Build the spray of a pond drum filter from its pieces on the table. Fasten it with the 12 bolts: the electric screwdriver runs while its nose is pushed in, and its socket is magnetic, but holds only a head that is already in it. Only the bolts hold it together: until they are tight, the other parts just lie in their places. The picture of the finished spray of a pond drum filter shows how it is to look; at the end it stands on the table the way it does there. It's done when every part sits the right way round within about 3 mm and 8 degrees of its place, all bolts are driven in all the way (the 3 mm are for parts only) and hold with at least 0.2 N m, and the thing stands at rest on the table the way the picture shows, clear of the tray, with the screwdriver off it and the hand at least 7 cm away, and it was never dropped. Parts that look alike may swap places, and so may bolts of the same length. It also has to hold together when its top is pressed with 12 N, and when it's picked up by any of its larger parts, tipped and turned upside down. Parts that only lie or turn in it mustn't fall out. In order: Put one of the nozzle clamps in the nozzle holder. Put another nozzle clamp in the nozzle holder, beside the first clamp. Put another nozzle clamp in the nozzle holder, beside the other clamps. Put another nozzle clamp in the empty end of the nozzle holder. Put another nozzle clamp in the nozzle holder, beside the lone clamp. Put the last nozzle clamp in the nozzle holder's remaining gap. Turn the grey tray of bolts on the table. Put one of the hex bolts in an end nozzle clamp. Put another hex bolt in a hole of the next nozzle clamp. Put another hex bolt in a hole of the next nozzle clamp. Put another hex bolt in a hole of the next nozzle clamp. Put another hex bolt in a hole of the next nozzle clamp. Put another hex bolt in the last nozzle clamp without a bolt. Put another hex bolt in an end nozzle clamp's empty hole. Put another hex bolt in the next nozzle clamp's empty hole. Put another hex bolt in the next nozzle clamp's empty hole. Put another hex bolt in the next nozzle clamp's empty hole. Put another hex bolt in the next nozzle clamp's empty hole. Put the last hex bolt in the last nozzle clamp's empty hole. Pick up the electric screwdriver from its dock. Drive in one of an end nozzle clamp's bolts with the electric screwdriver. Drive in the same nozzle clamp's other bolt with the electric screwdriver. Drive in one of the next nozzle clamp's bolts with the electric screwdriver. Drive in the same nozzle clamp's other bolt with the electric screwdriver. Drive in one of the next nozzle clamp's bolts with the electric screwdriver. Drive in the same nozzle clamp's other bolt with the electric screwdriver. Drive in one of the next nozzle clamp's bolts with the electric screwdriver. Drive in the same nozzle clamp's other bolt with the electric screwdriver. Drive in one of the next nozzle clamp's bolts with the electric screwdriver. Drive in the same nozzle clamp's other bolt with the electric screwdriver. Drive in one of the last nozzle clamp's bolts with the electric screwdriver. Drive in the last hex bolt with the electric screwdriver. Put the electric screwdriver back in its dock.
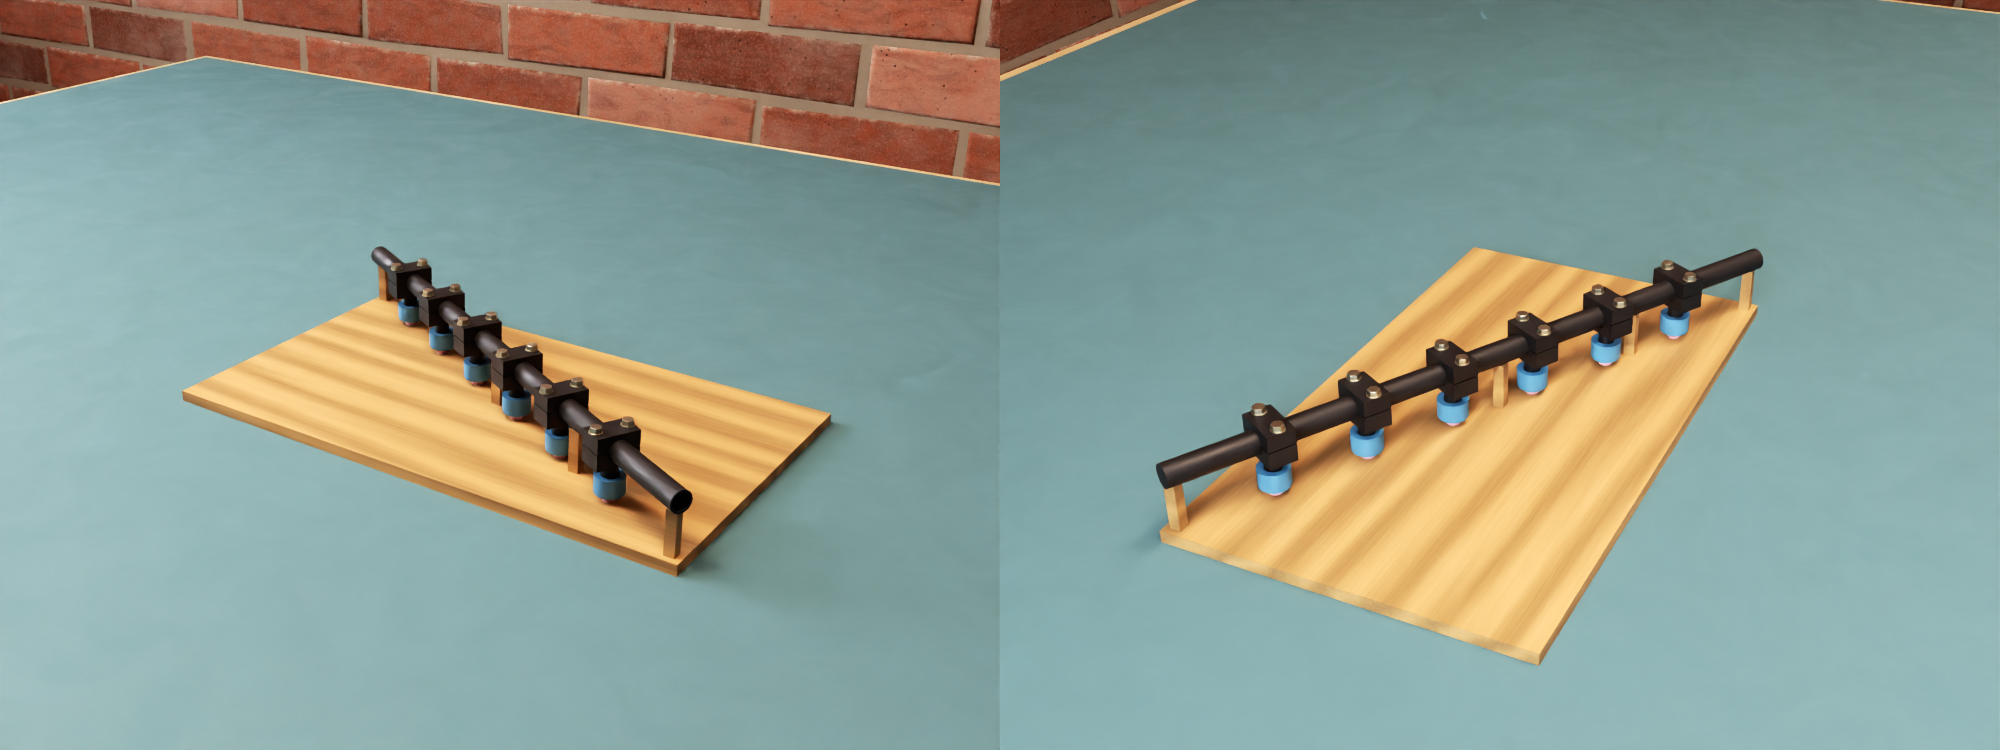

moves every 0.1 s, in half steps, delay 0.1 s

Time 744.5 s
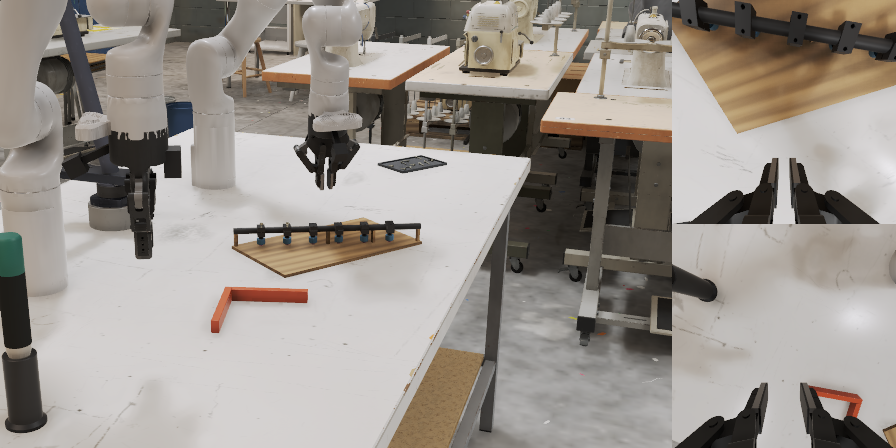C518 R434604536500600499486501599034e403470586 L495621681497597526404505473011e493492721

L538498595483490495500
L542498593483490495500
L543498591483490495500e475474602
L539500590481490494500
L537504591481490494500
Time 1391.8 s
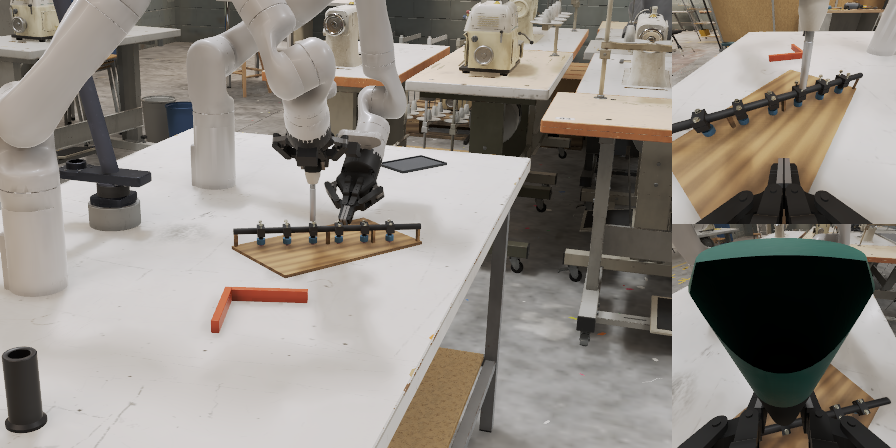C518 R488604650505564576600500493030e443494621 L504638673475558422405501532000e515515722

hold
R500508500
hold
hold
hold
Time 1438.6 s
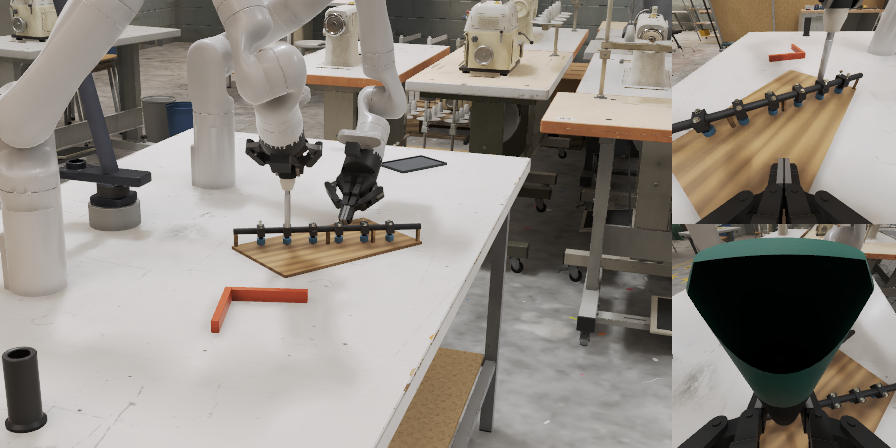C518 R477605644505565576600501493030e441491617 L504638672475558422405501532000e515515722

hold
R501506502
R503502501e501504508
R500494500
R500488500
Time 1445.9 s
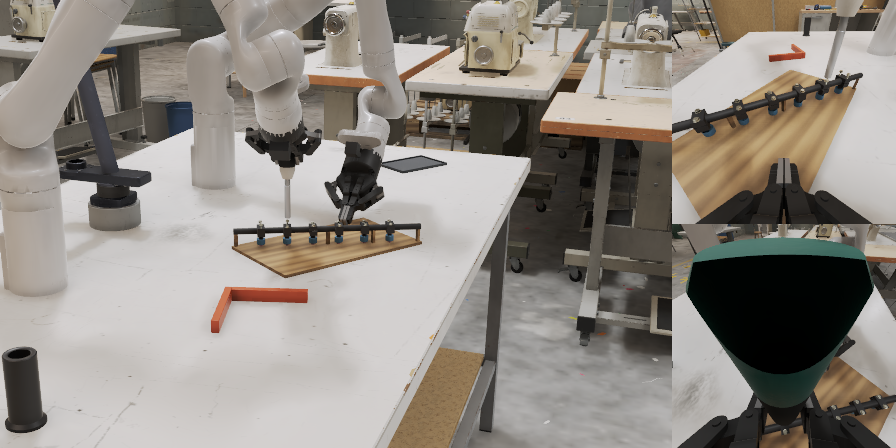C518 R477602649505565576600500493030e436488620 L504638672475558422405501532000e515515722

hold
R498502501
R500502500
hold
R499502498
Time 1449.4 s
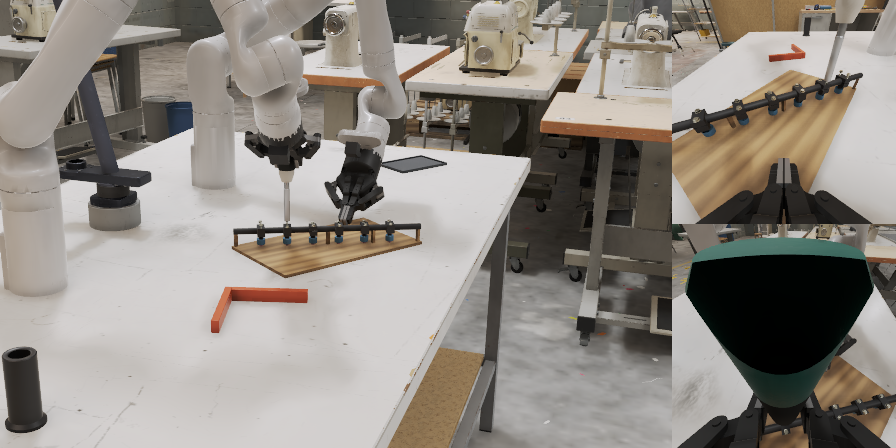C518 R476603649505564576600500493030e437489619 L504638672475558422405501532000e515515722

hold
hold
R500502500
hold
R500504500
hold
R498506501
hold
R499506498
R499508498
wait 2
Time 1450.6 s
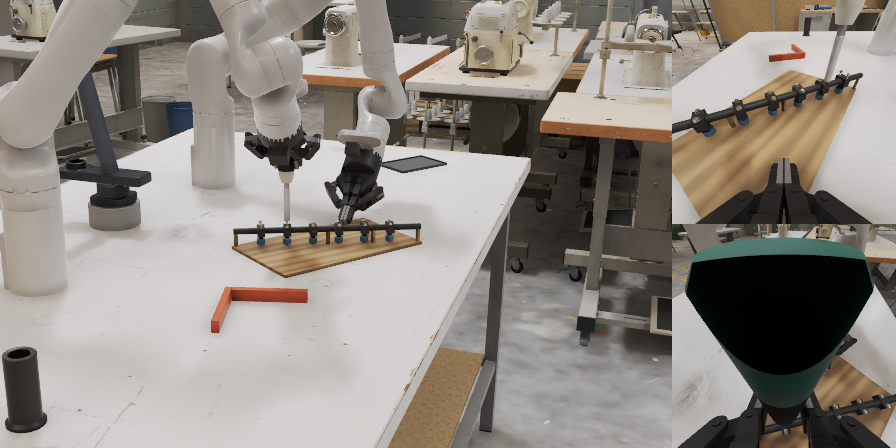C518 R476603648505564576600500493030e438489619 L504638672475558422405501532000e515515722

R498506501
hold
R500508500
hold
hold
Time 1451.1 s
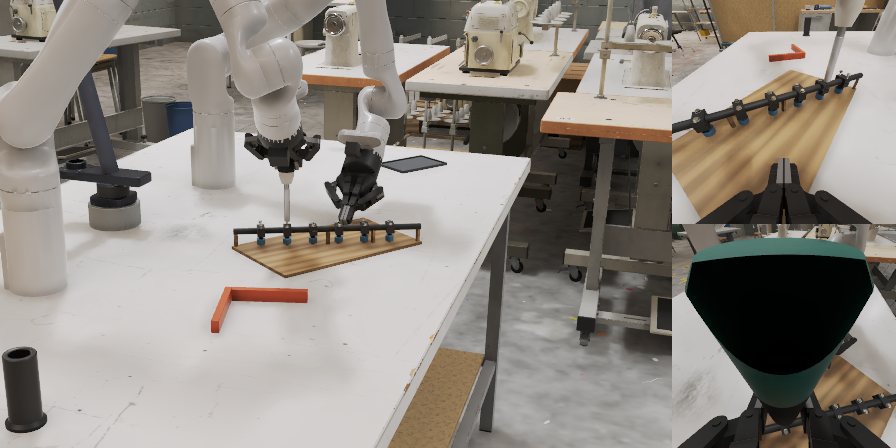C518 R476604648506564576600500493030e438489620 L504638672475558422405501532000e515515722

hold
R498508501
hold
R498508501
R498508501
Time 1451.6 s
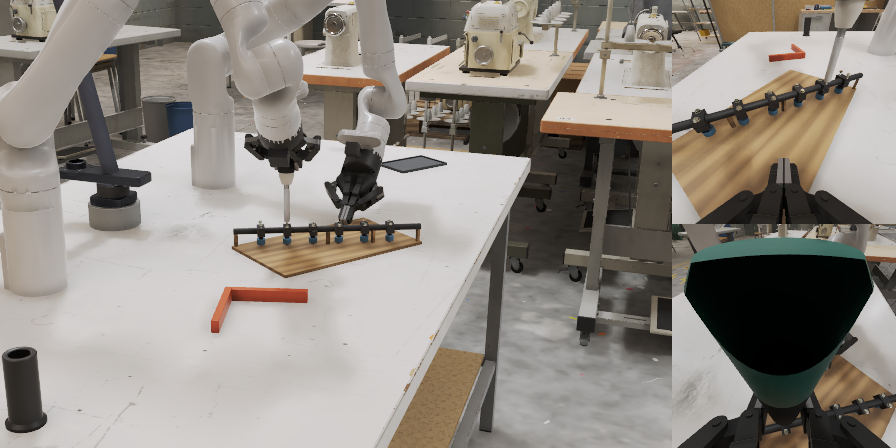C518 R476604648505564576600500493030e438489620 L504638672475558422405501532000e515515722

hold
hold
hold
R500508500
hold
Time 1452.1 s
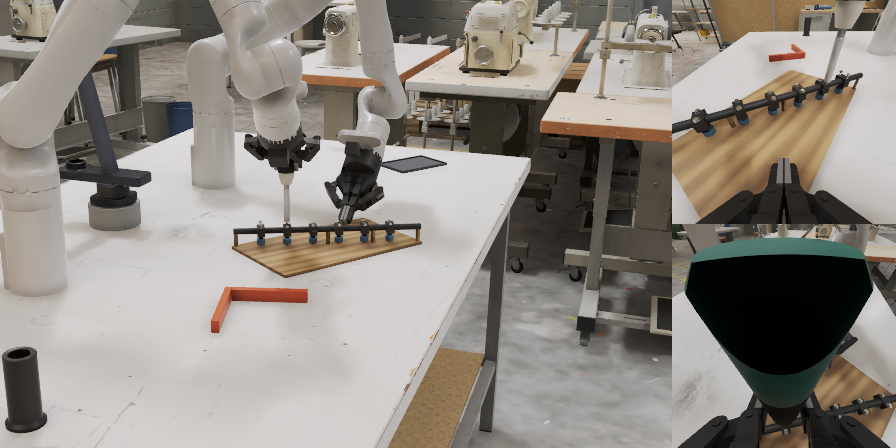C518 R476604649506564576600499493030e438489620 L504638672475558422405501532000e515515722

R499508498
hold
R500508500
R500508500
hold
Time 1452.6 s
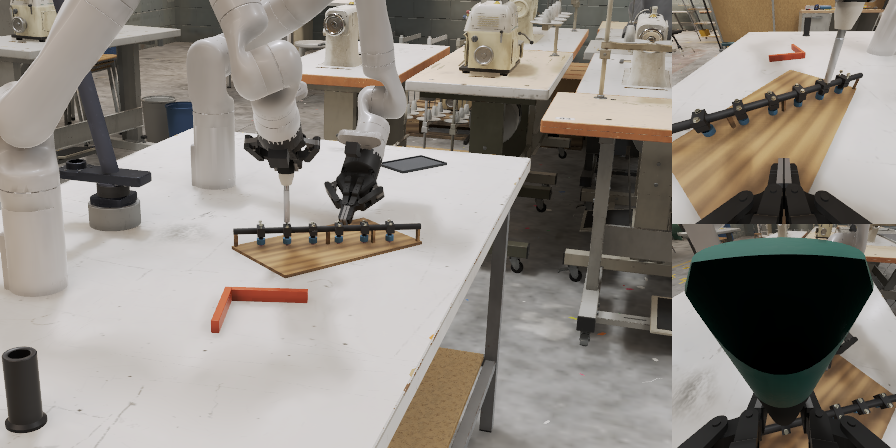C518 R476604649506564576600500493030e438490620 L504638672475558422405501532000e515515722

hold
hold
R500510500
hold
hold
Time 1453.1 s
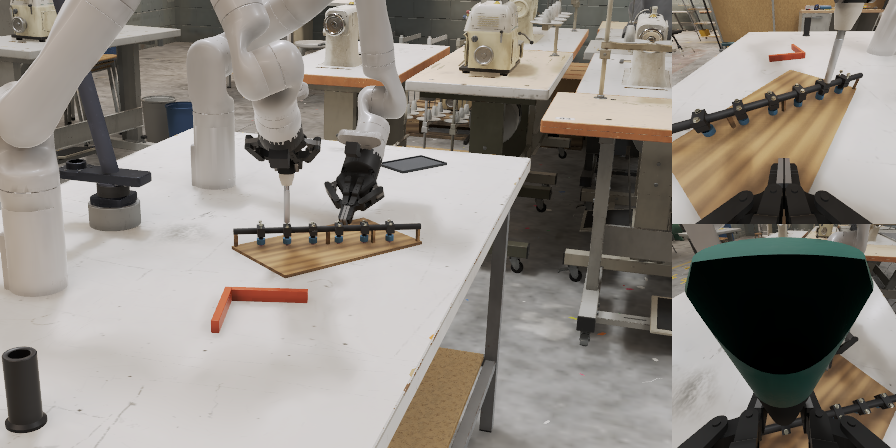C518 R476605649505564576600500493030e439490620 L504638672475558422405501532000e515515722

R500510500
hold
R498508501
hold
R500508500
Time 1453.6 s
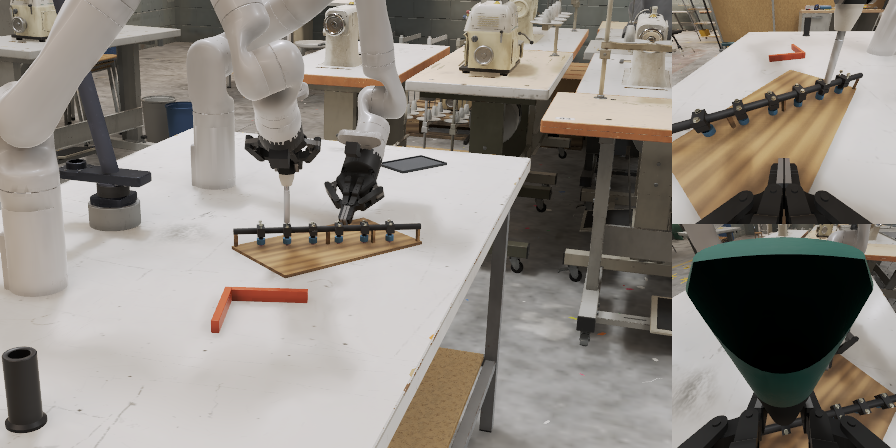C518 R476605649505565576600500493030e439490620 L504638672475558422405501532000e515515722

hold
hold
hold
R500508500
hold
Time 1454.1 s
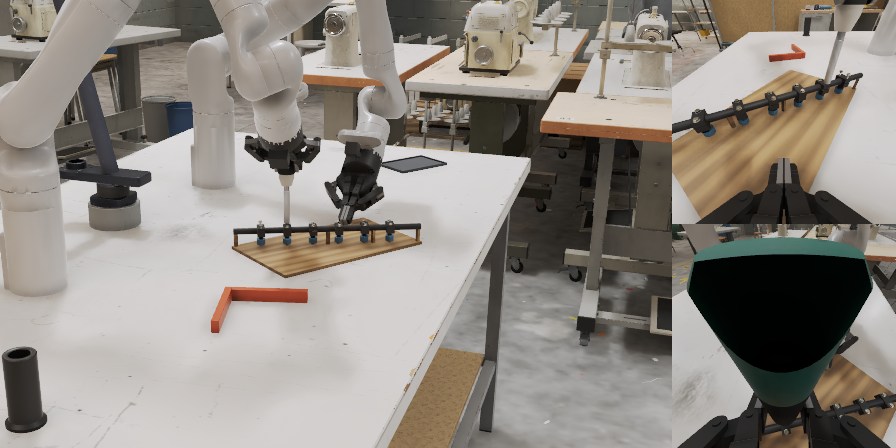C518 R476605649505564576600500493030e439490620 L504638672475558422405501532000e515515722

hold
hold
hold
R499506498
R499506498
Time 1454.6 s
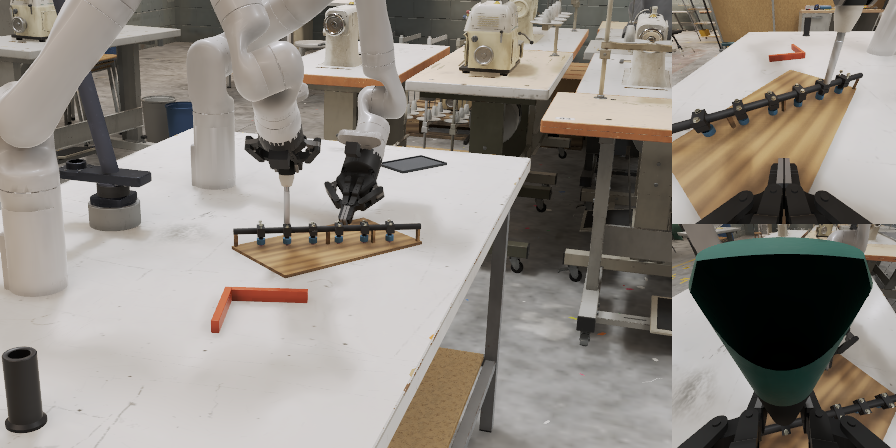C518 R476605649505565576600500493030e439490620 L504638672475558422405501532000e515515722

hold
R500508500
hold
hold
hold
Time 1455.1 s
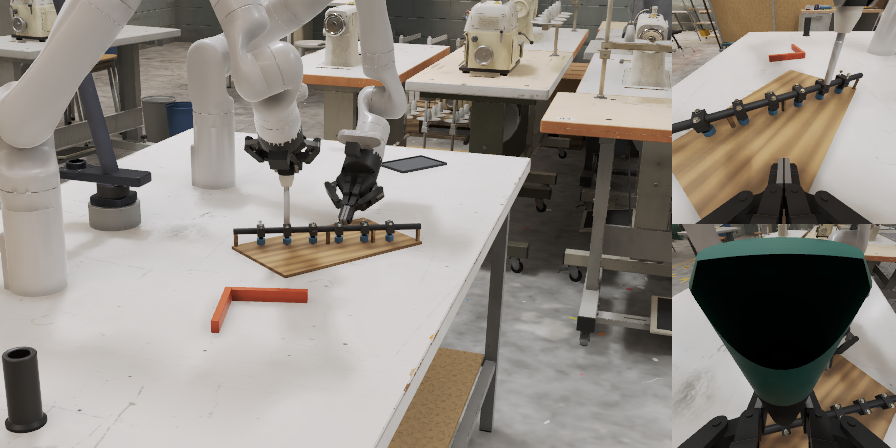C518 R476605649506564576600500493030e439490620 L504638672475558422405501532000e515515722

hold
hold
hold
hold
hold
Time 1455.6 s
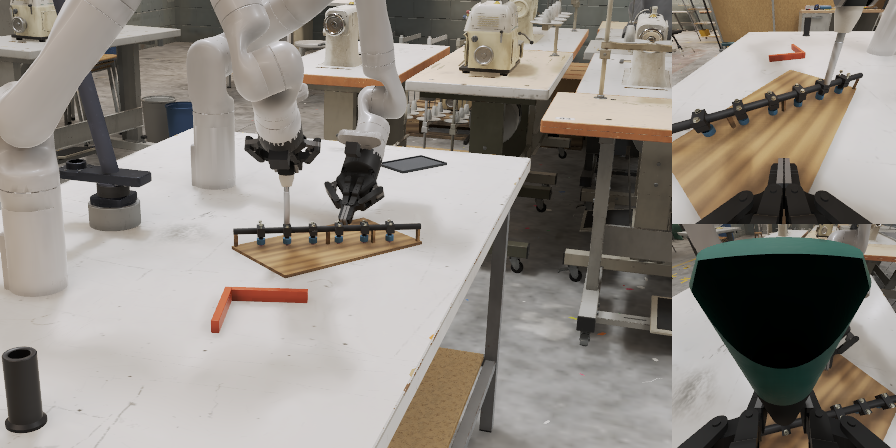C518 R476605649505564576600500494030e439490620 L504638672475558422405501532000e515515722

hold
hold
hold
hold
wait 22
R499504498
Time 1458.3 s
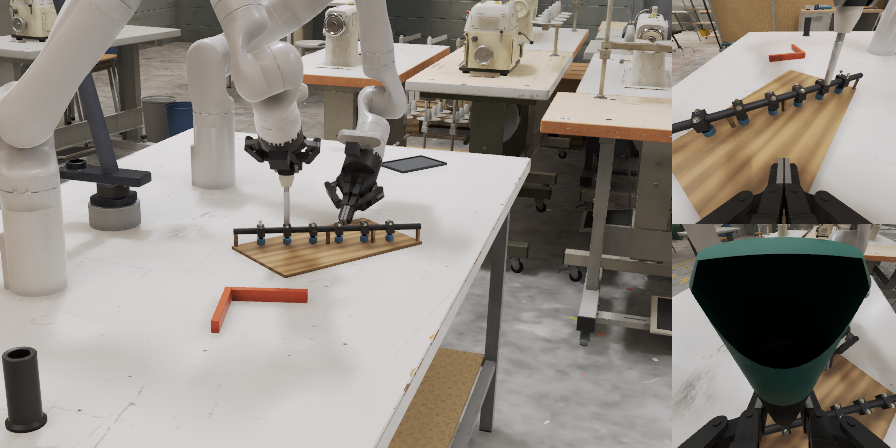C518 R476605649505564576600500493030e439490620 L504638672475558422405501532000e515515722

R499502498
R499494498
R499486498
R496480499
R491472499e473482503
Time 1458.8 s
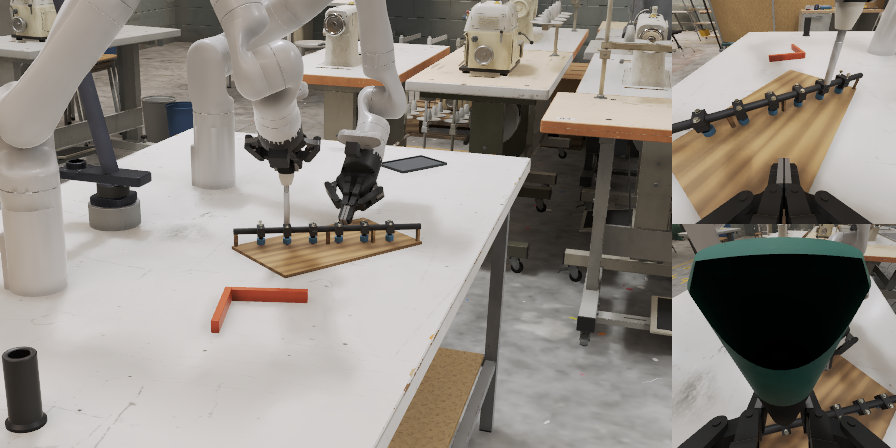C518 R476604649505564576600500493030e438489619 L504638672475558422405501532000e515515722

R480478499
R467488497
R457496494
R457498492
R466500495
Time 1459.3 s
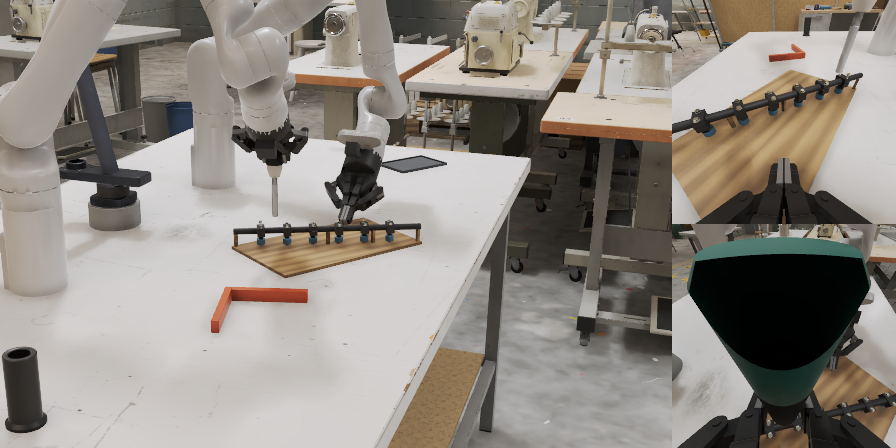C518 R470601648505565576600500493030e432485619 L504638672475558422405501532000e515515722

R478498497
R487498498
hold
hold
hold
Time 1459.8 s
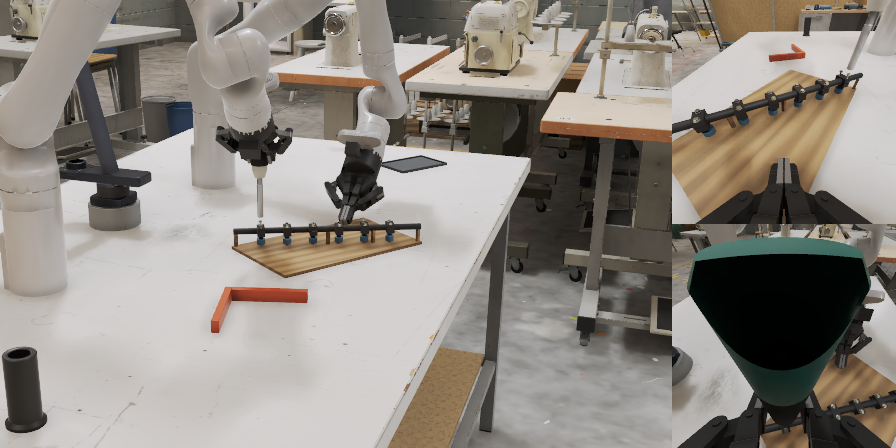C518 R464600647505565576600500493030e430483617 L504638672475558422405501532000e515515722

hold
hold
hold
hold
hold
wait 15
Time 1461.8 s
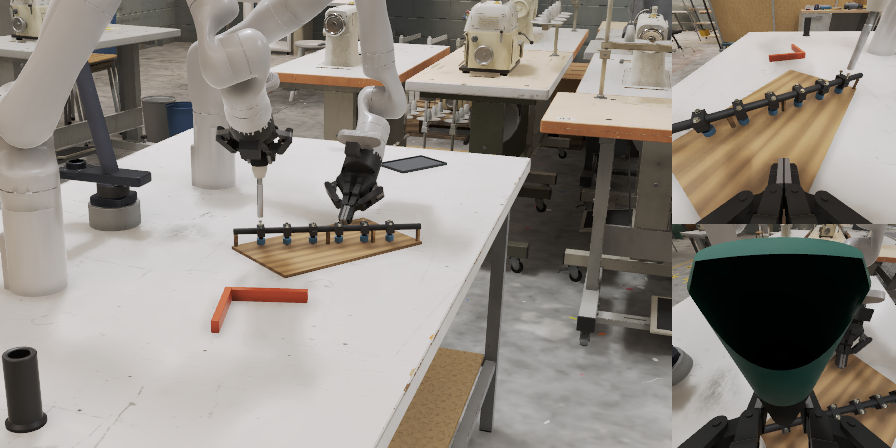C518 R464601647505565576600500493030e430483617 L504638672475558422405501532000e515515722

hold
hold
hold
hold
hold
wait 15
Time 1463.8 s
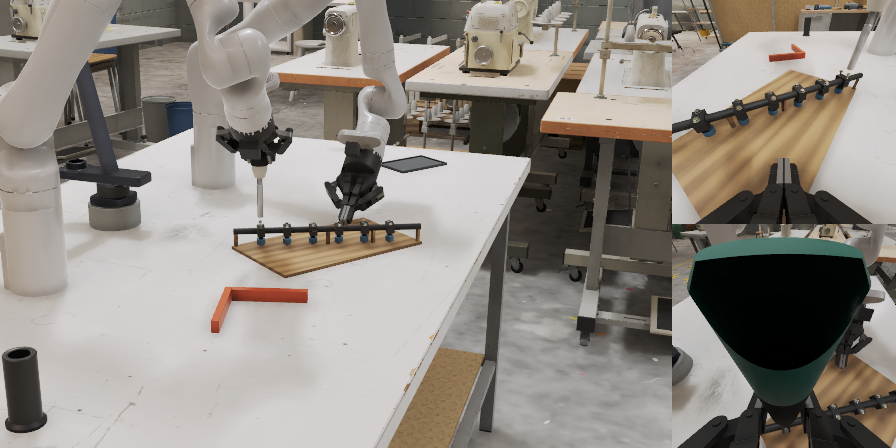C518 R464601647505565576600500493030e430483617 L504638672475558422405501532000e515515722

hold
hold
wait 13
R500500500
R500502500
R500504500
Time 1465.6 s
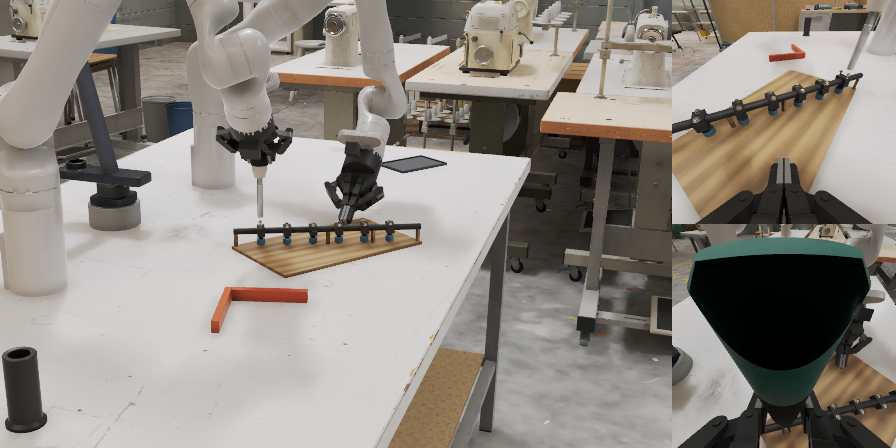C518 R464601647505565576600500493030e430483617 L504638672475558422405501532000e515515722

R500508500
R502508499
R500506500
R500502500
R501502502
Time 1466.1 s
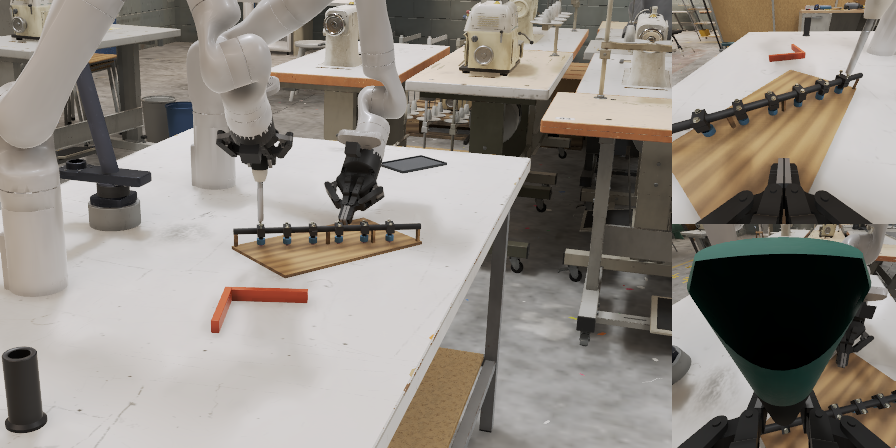C518 R465602647505565576600500493030e432484618 L504638672475558422405501532000e515515722

hold
R501502502
R499504503
hold
R502500499
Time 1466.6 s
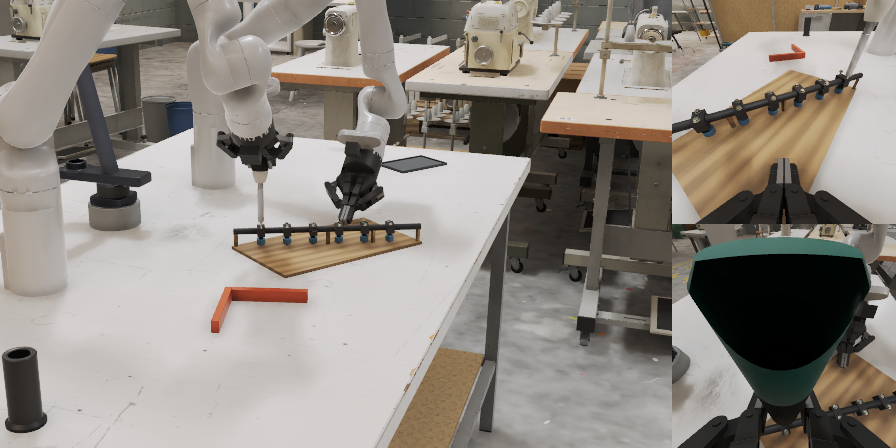C518 R464603648505565576600500493030e432485618 L504638672475558422405501532000e515515722

hold
R501502502
hold
hold
hold
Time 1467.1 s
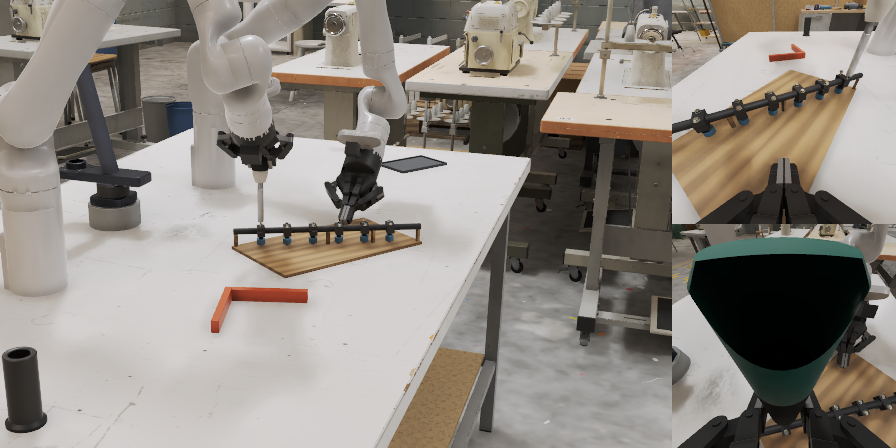C518 R465603648505565576600500493030e432485618 L504638672475558422405501532000e515515722

hold
hold
hold
hold
hold
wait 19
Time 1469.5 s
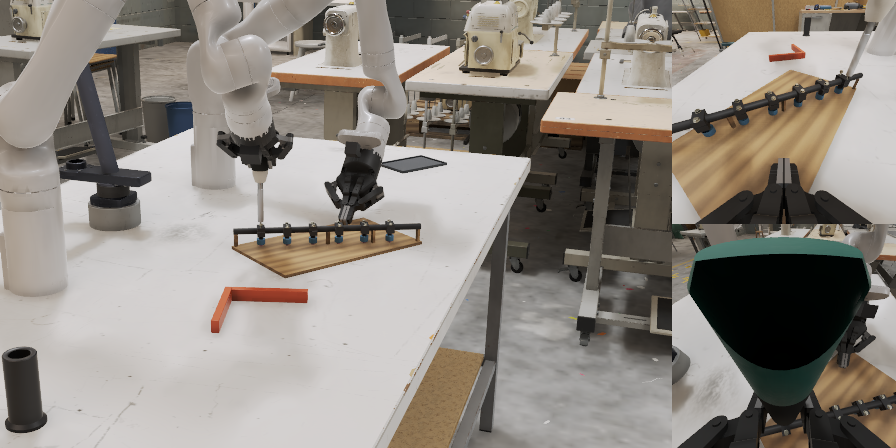C518 R465603648505565576600500493030e432485618 L504638672475558422405501532000e515515722

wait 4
R500502500
hold
R501504497
hold
R501506497
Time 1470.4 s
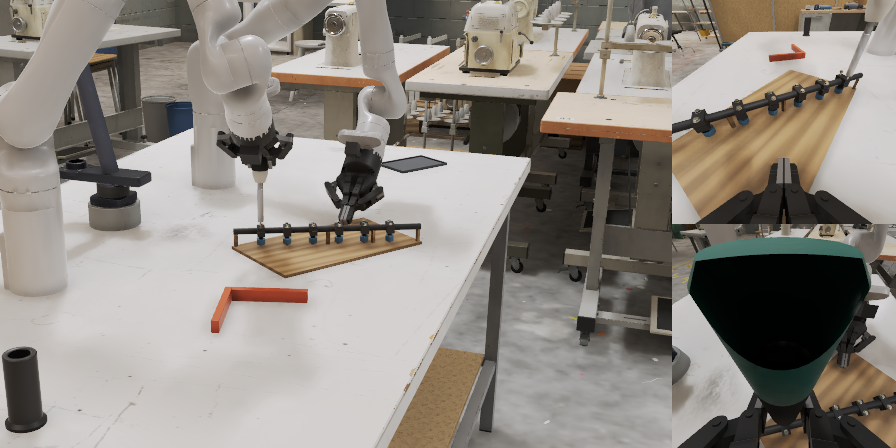C518 R465603648505565576600500493030e432485618 L504638672475558422405501532000e515515722

hold
R499508498
R499508498
R500508500
R500508500
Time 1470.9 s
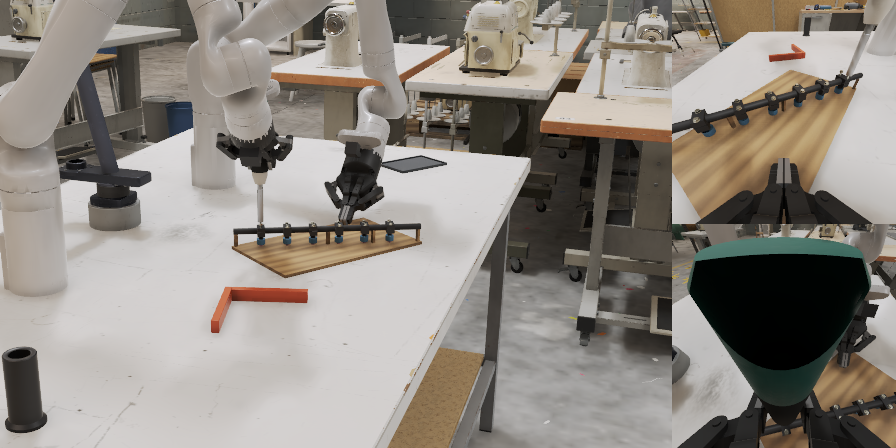C518 R464604647505564576600500493030e433485618 L504638672475558422405501532000e515515722

R500508500
hold
R502508499
hold
hold
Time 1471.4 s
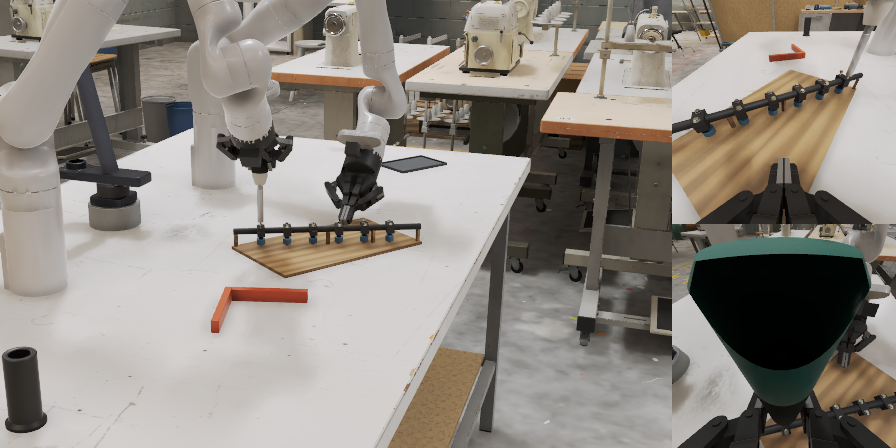C518 R465604647505565576600500493030e433486618 L504638672475558422405501532000e515515722

R500506500
hold
hold
R499508498
hold
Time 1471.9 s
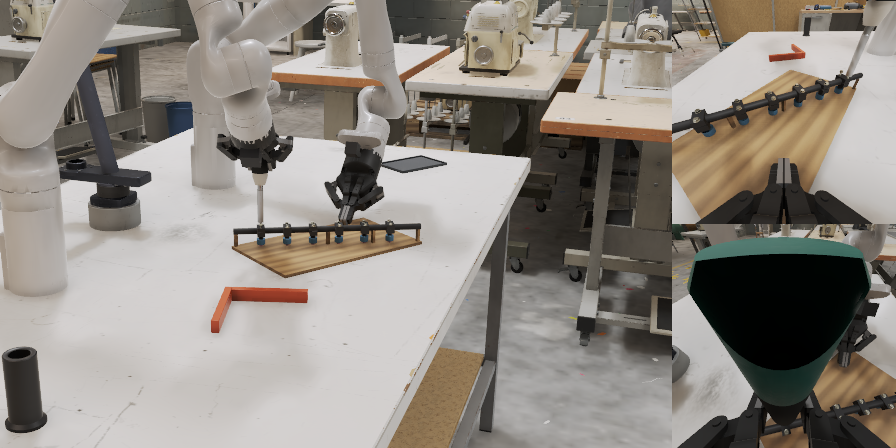C518 R465604647505565576600500493030e433486618 L504638672475558422405501532000e515515722

hold
R500508500
hold
R501508502
hold
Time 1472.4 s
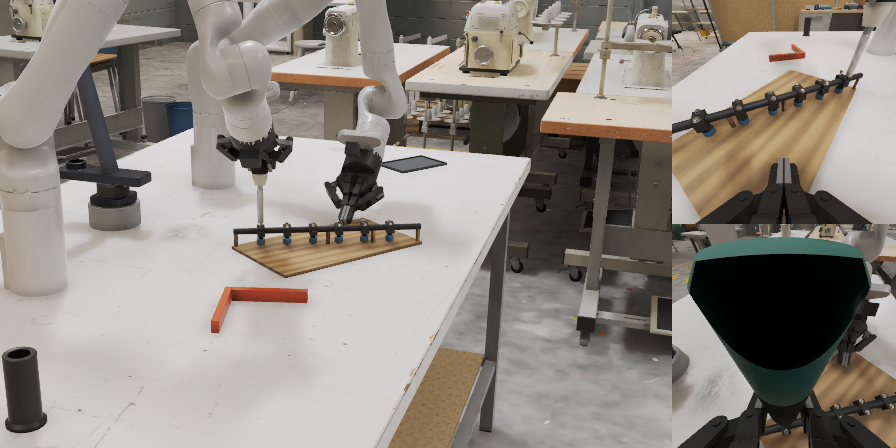C518 R464604647505564576600500493030e434486618 L504638672475558422405501532000e515515722

hold
hold
R502506499
hold
R502508499
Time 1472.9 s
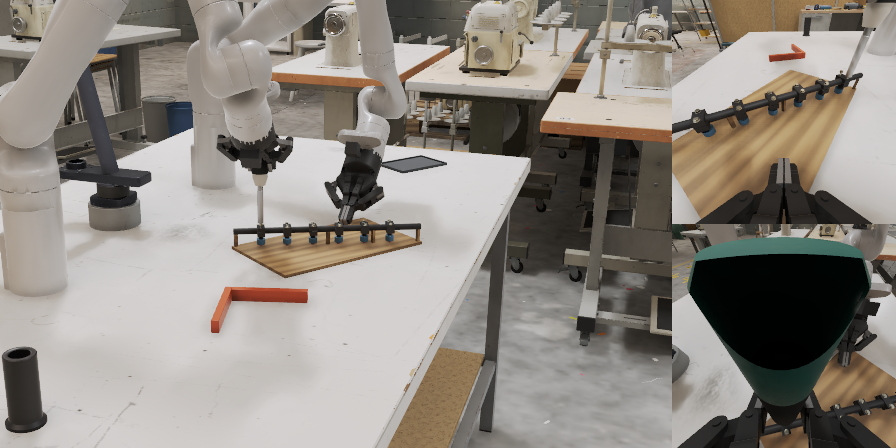C518 R465604648505565576600500493030e434486618 L504638672475558422405501532000e515515722

hold
R499508498
hold
hold
hold
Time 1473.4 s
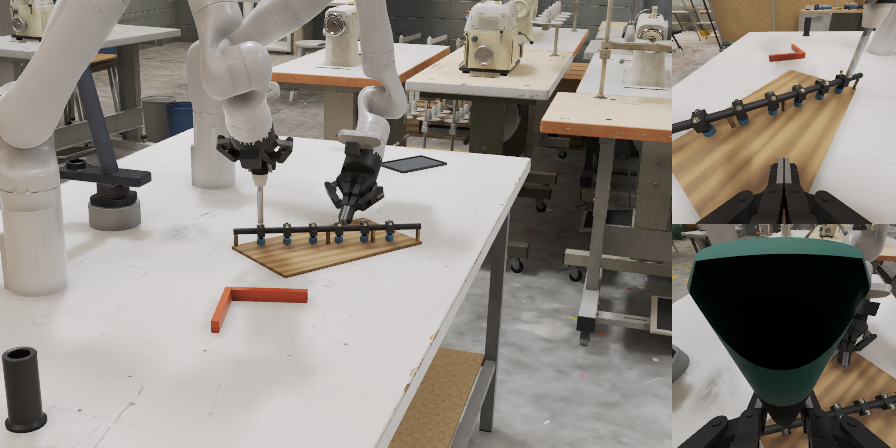C518 R464605647505564576600500493030e434486618 L504638672475558422405501532000e515515722

hold
R500508500
hold
hold
R500508500
